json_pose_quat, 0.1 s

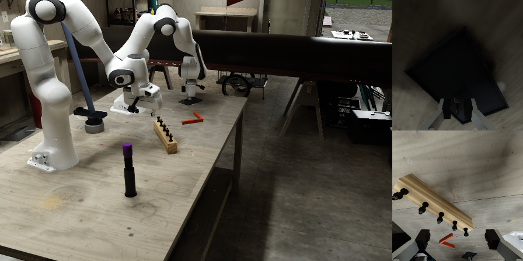R 342 -77 936, 3 17 -98, -99 15 0, 80. L 336 644 788, 0 1 -100, 51 -86 -1, 18. Camera 1007 -1458 1511, -26 88 -40, 96 29 2
{"right": {"position": [0.342, -0.077, 0.936], "rotation": [0.068, -0.648, 0.757, 0.056], "gripper": 0.080}, "left": {"position": [0.336, 0.644, 0.788], "rotation": [0.003, -0.965, -0.262, 0.000], "gripper": 0.018}}

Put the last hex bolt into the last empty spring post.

{"right": {"position": [0.342, -0.076, 0.936]}, "left": {"position": [0.337, 0.644, 0.784], "rotation": [0.003, -0.965, -0.262, -0.001]}}
